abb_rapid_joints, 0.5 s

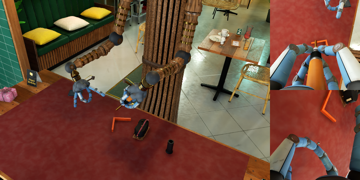R joints 34 9 -16 70 36 -89 -39, 566 -266 129, 5 58 -82, 96 21 20, 0, tips 0 -8 162, 136 0 166, 0 7 162, -136 0 165. L joints 19 2 -22 99 35 -91 72, 586 63 284, 11 -56 -82, -45 -76 47, 24, tips 0 25 178, 21 1 177, -1 -19 178, -22 -3 177. Torso joints 703. Base. Camera 1623 719 1267, -70 -40 -58, -52 85 4
T_ROB_R: MoveAbsJ [34.4,9.0,-15.5,69.8,36.2,-88.9,-39.3], vmax, fine, tool0;
T_ROB_R: g_MoveTo 0.0;
T_ROB_R: Set_thumb [0.0,-7.9,162.2];
T_ROB_R: Set_index [135.9,-0.1,165.6];
T_ROB_R: Set_middle [-0.3,7.3,162.3];
T_ROB_R: Set_ring [-136.0,0.0,165.3];
T_ROB_L: MoveAbsJ [19.2,2.5,-22.1,99.3,35.0,-91.5,72.1], vmax, fine, tool0;
T_ROB_L: g_MoveTo 24.4;
T_ROB_L: Set_thumb [0.0,25.1,178.4];
T_ROB_L: Set_index [21.2,0.8,177.5];
T_ROB_L: Set_middle [-0.6,-18.9,177.5];
T_ROB_L: Set_ring [-21.9,-2.7,177.4];
Set_torso [702.6];
Set_base [0.0,0.0,0.0];

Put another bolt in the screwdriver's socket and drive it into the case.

T_ROB_R: MoveAbsJ [27.0,12.1,-15.2,63.7,51.2,-83.4,-30.6], vmax, fine, tool0;
T_ROB_R: Set_thumb [0.0,-7.2,161.7];
T_ROB_R: Set_index [136.0,-0.1,165.5];
T_ROB_R: Set_middle [-0.3,6.7,162.0];
T_ROB_R: Set_ring [-136.3,0.0,165.1];
T_ROB_L: MoveAbsJ [16.2,10.3,-19.7,88.9,48.8,-90.9,104.9], vmax, fine, tool0;
T_ROB_L: g_MoveTo 9.6;
T_ROB_L: Set_thumb [0.0,0.1,164.4];
T_ROB_L: Set_index [-12.8,0.7,153.5];
T_ROB_L: Set_middle [-0.5,16.1,151.6];
T_ROB_L: Set_ring [13.2,2.2,152.4];
Set_base [0.0,-0.2,0.0];
